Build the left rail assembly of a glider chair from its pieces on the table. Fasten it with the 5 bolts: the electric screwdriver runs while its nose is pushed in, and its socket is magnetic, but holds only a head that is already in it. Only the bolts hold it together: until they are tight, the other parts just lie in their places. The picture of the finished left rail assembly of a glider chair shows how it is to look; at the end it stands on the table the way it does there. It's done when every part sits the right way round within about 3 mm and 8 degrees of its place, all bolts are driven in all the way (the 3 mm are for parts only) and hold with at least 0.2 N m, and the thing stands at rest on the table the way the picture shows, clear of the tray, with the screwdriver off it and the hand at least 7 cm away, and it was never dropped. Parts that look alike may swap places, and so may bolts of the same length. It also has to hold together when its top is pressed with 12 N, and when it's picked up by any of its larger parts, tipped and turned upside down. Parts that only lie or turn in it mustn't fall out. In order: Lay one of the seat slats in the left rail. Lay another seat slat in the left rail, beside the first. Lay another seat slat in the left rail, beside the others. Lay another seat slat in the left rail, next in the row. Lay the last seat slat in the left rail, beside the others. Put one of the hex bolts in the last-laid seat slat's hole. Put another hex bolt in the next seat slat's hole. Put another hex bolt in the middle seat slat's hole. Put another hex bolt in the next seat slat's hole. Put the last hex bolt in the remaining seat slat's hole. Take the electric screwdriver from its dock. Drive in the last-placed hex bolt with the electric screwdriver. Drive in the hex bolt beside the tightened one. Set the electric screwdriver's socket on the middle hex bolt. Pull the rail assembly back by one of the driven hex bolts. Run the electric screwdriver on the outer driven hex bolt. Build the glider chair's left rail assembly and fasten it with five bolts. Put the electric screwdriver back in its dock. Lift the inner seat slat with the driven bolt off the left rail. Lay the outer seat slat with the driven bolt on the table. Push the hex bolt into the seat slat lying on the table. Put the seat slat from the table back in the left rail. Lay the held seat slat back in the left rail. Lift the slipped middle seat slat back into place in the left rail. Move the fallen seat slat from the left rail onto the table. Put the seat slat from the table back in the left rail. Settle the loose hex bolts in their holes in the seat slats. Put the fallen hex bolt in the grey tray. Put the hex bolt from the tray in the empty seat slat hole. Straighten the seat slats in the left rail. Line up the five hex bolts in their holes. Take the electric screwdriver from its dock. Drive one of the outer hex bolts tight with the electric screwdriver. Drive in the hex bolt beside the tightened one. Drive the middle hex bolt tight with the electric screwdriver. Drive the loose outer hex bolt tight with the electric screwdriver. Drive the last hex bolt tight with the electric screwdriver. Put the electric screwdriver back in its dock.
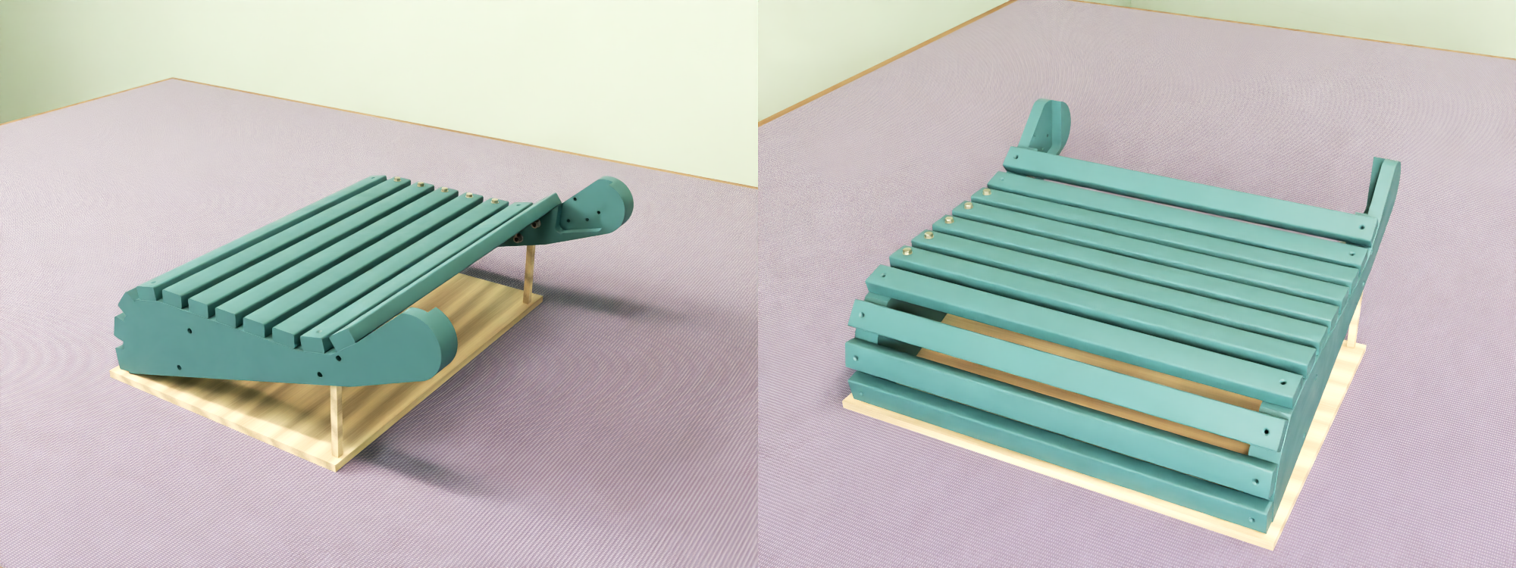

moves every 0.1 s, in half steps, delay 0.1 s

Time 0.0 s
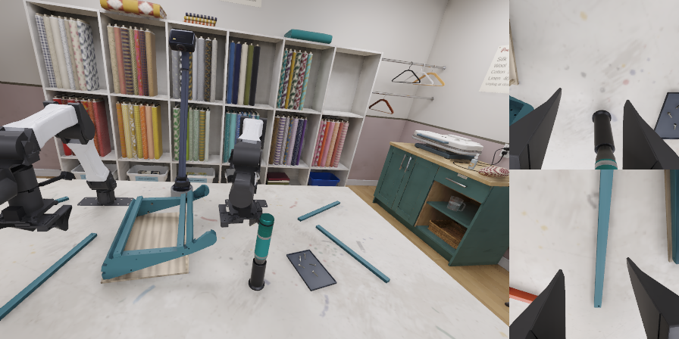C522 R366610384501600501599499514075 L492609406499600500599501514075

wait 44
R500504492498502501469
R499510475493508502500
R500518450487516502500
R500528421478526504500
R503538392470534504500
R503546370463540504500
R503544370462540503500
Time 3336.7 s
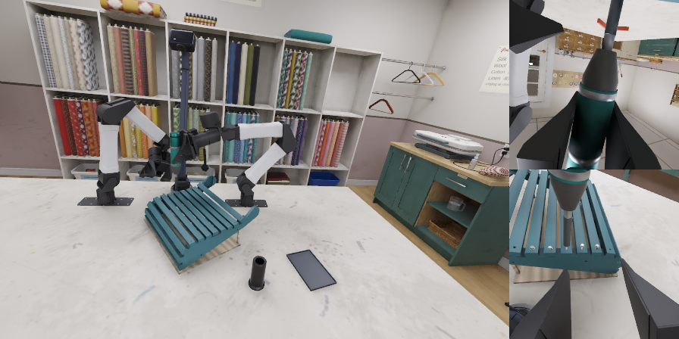C522 R413602467538543418425463446062 L423577458417523449551493414037

hold
hold
hold
hold
hold
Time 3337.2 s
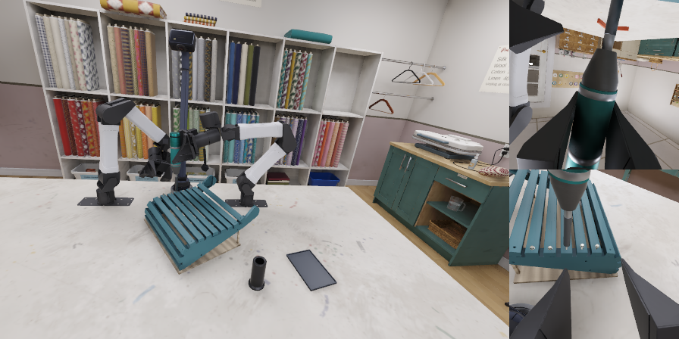C522 R413602467538543418425463446062 L423577458417523449551493414037

hold
hold
hold
hold
hold
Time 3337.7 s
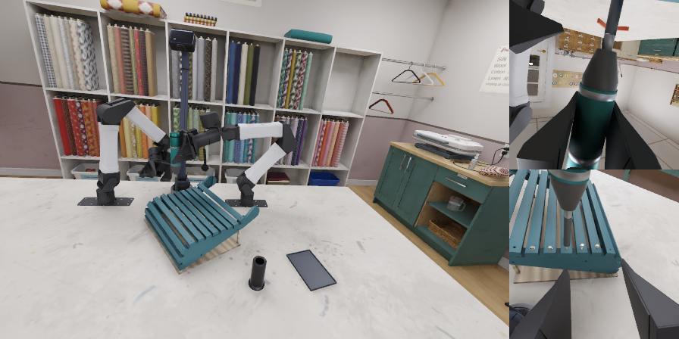C522 R413602467538543418425463445062 L423577458417523449551493414037

hold
hold
hold
hold
hold
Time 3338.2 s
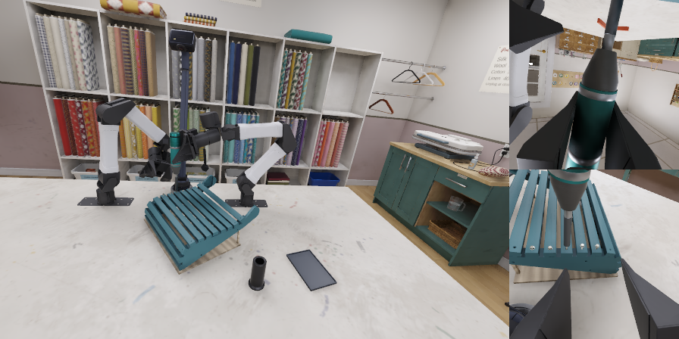C522 R413602467538543418425463445062 L423577458417523449551493414037

hold
hold
hold
hold
hold
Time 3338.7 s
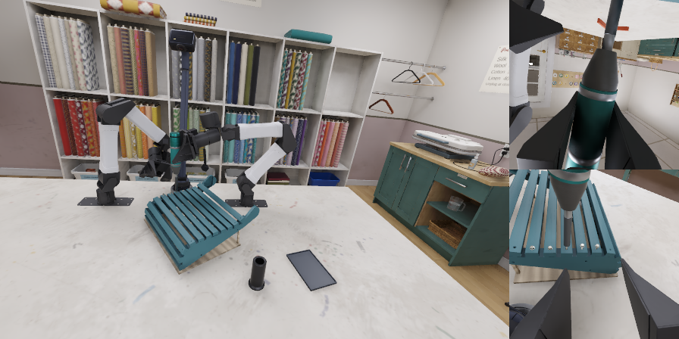C522 R413602467538543418425463445062 L423577458417523449551493414037

hold
hold
hold
hold
hold
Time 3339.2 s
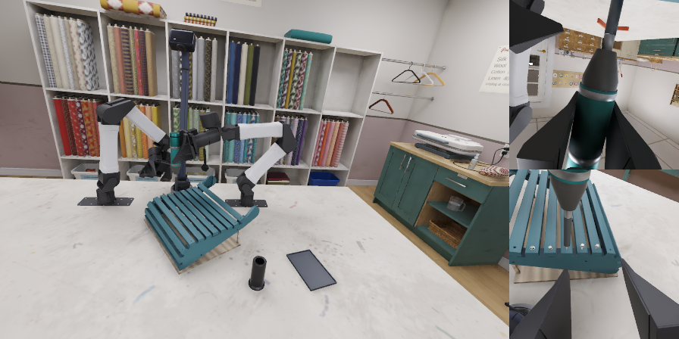C522 R413602467538543418425463445062 L423577458417523449551493414037

hold
hold
hold
hold
hold
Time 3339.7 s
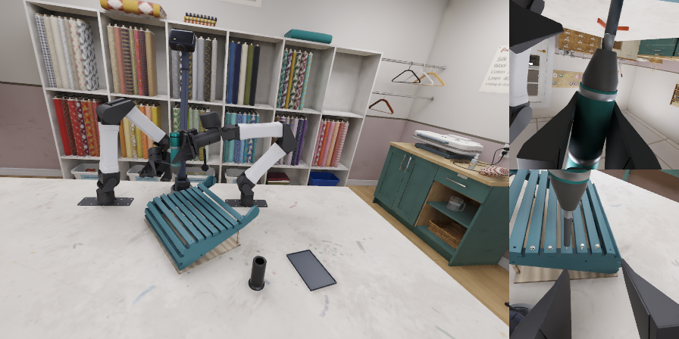C522 R413602467538543418425463445062 L423577458417523449551493414037

hold
hold
hold
hold
hold
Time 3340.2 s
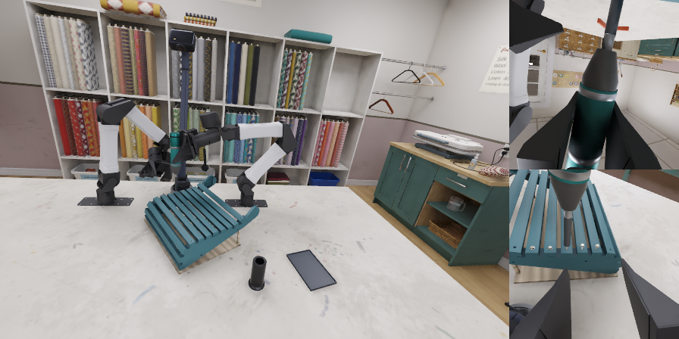C522 R413602467538543418425463445062 L423577458417523449551493414037

hold
hold
hold
hold
hold
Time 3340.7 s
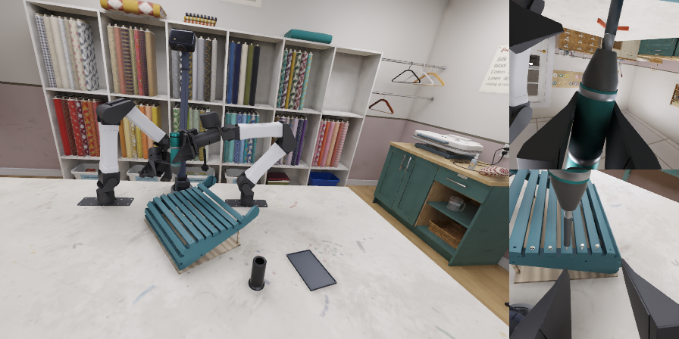C522 R413602467538543418425463445062 L423577458417523449551493414037

hold
hold
hold
hold
hold
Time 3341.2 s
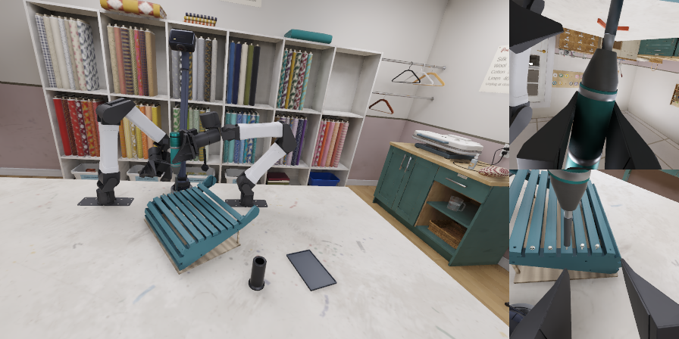C522 R413602467538543418425463445062 L423577458417523449551493414037

hold
hold
hold
hold
hold
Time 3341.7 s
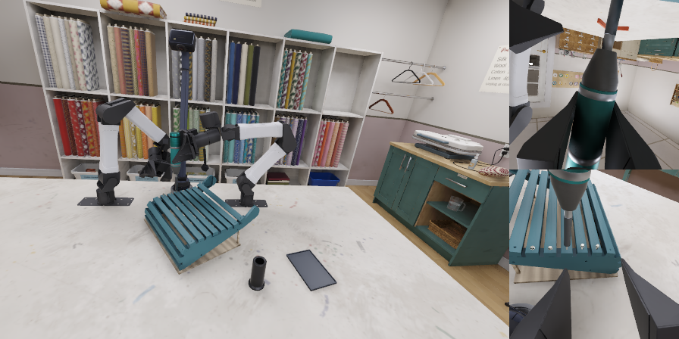C522 R413602467538543418425463445062 L423577458417523449551493414037

hold
hold
hold
L487410494488500532500
hold
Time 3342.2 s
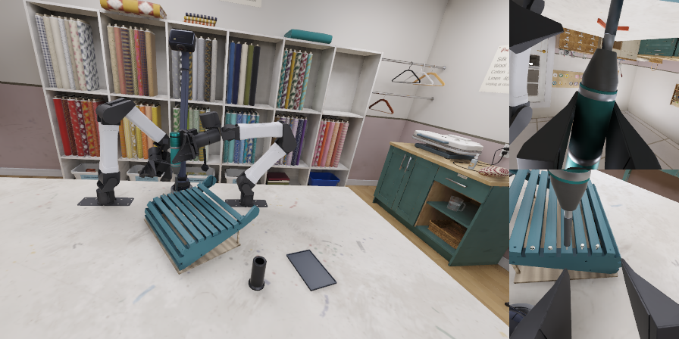C522 R413602467538543418425463445062 L423577458417523449551493414037

hold
hold
hold
hold
hold
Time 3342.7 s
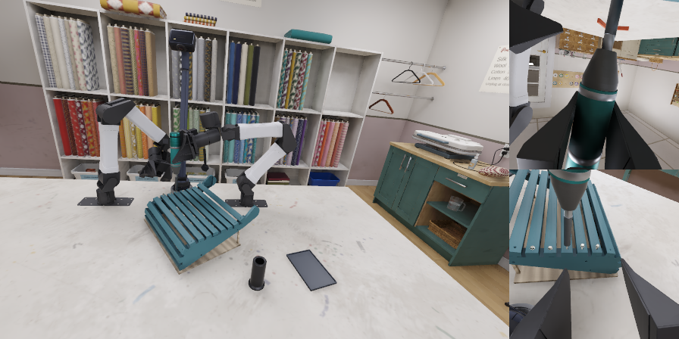C522 R413602467538543418425463445062 L423577457417523449551493414037

hold
hold
hold
hold
hold
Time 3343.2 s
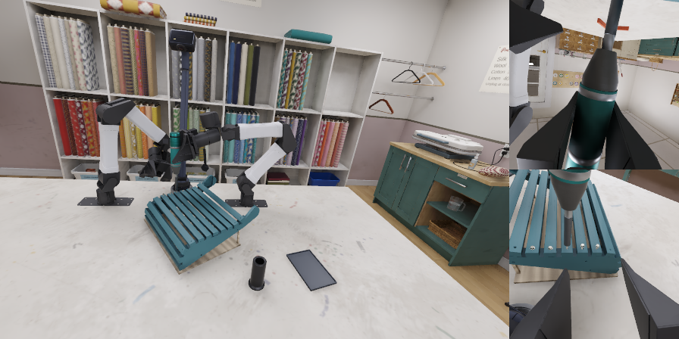C522 R413602467538543418425463445062 L423577457417523449551493414037

hold
hold
hold
hold
hold
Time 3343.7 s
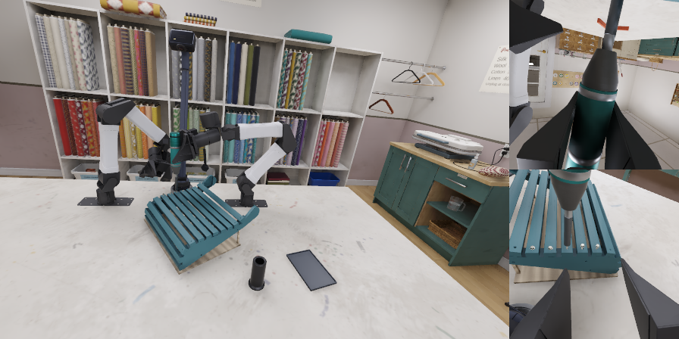C522 R413602467538543418425463445062 L423577457417523449551493414037

hold
hold
hold
hold
hold
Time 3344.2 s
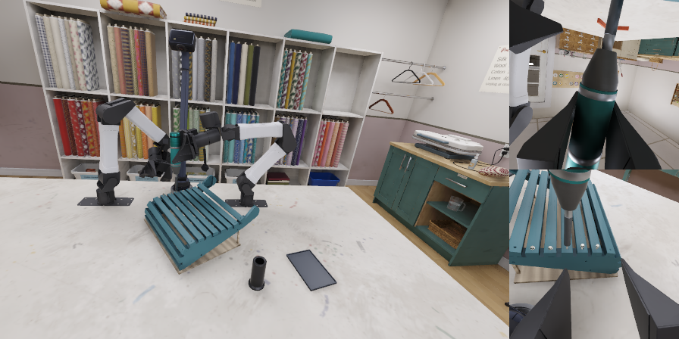C522 R413602467538543418425463445062 L423577457417523449551493414037

hold
hold
hold
hold
hold
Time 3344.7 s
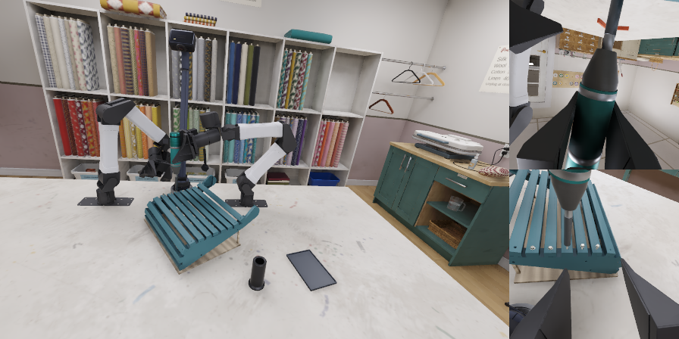C522 R413602467538543418425463445062 L423577457417523449551493414037

hold
hold
hold
hold
hold
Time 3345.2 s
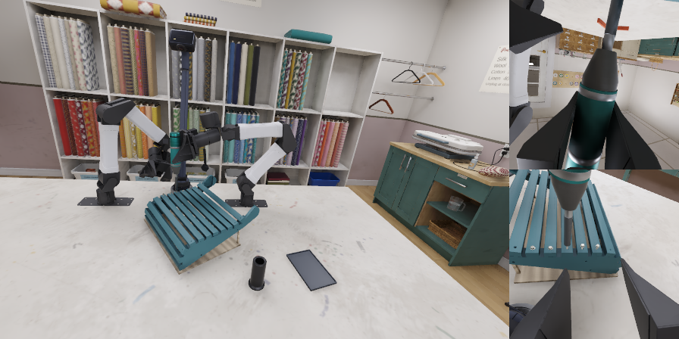C522 R413602467538543418425463445062 L423577457417523449551493414037

hold
hold
hold
hold
hold
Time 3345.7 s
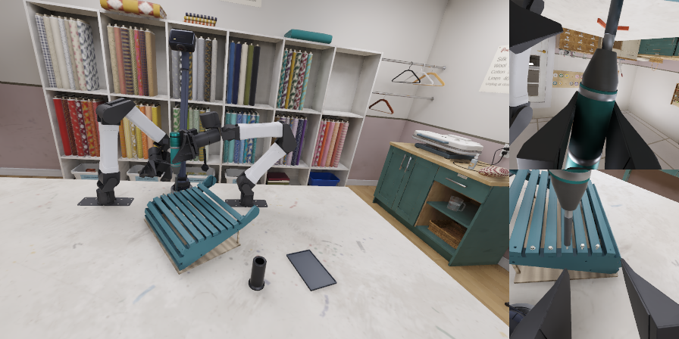C522 R413602467538543418425463445062 L423577457417523449551493414037

hold
hold
hold
hold
hold
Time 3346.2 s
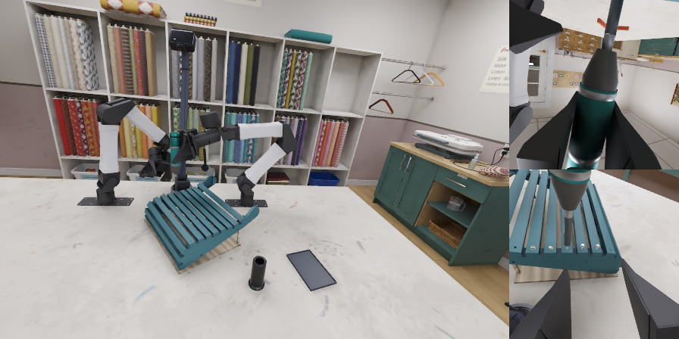C522 R413602467538543418425463445062 L423577457417523449551493414037

hold
hold
hold
hold
hold
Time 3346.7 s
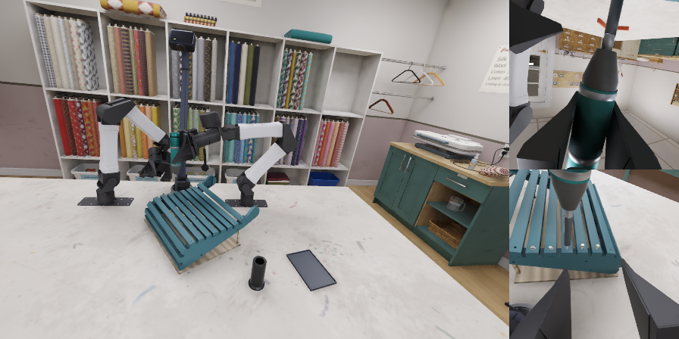C522 R413602467538543418425463445062 L423577457417523449551493414037

hold
hold
hold
hold
hold
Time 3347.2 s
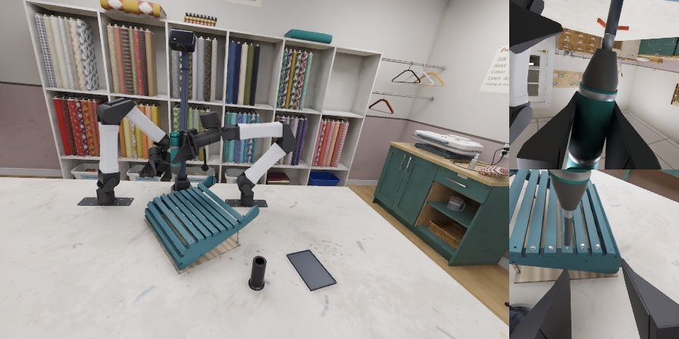C522 R413602467538543418425463445062 L423577457417523449551493414037

hold
hold
hold
hold
hold
